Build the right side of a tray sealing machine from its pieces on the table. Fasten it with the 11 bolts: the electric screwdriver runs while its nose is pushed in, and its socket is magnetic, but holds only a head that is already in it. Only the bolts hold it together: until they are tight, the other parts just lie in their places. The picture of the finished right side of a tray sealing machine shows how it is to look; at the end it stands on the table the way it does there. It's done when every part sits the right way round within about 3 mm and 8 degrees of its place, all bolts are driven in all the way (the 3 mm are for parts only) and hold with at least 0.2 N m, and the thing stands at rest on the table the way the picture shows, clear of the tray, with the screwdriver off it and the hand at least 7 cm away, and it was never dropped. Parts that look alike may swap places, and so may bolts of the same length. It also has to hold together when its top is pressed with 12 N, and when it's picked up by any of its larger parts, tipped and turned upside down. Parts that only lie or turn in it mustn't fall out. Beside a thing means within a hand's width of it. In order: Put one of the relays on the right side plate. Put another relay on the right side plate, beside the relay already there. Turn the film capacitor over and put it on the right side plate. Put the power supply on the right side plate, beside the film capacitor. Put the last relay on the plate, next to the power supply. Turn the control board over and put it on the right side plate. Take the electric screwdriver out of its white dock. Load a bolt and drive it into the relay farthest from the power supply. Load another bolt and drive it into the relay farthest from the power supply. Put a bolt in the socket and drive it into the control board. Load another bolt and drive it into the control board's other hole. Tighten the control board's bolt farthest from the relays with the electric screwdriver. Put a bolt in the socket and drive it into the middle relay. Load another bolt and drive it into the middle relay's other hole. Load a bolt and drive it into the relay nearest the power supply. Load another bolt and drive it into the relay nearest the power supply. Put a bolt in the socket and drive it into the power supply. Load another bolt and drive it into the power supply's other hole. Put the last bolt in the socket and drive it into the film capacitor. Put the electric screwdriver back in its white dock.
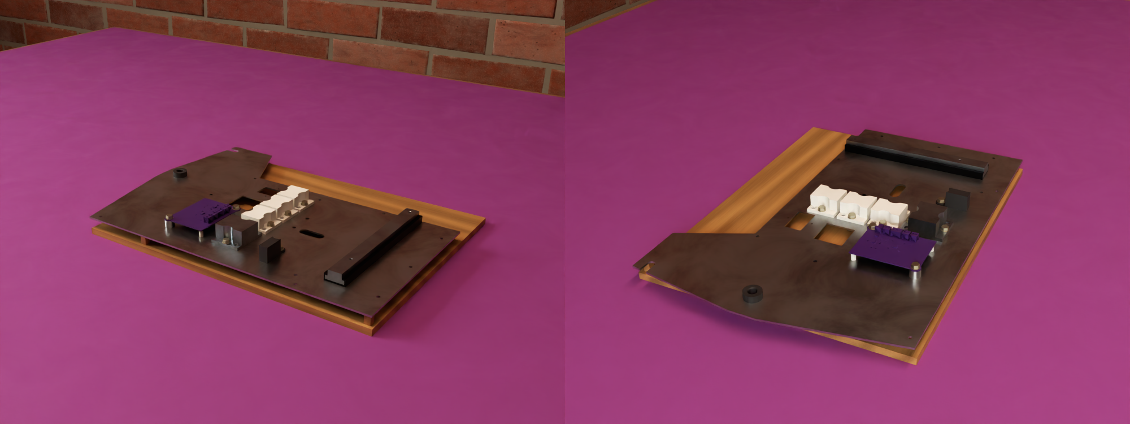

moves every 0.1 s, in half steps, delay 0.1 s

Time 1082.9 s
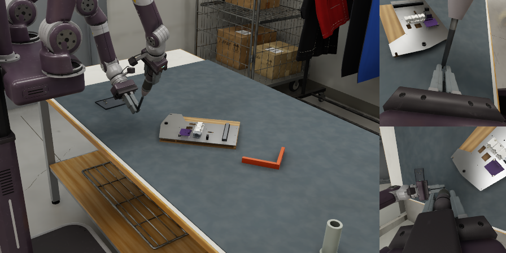C527 R466656657487585551567546442036e445547609 L450697671552566445427500431009e399594691

hold
R498492496
R501482493
R505476491
R506476493
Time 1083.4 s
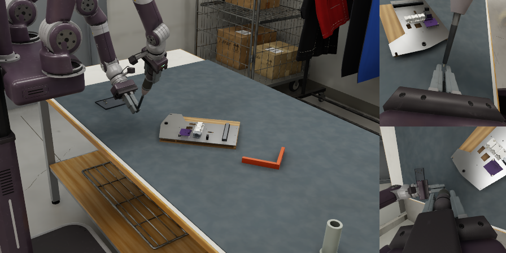C527 R467654656487585551567546442036e445546608 L450697671551566445427499431009e399594691

R504482494
hold
hold
hold
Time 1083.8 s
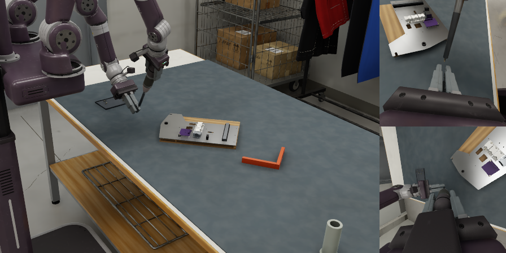C527 R468652656487585551567546442036e444544607 L450697671551566445427499431009e399594691

hold
hold
hold
hold
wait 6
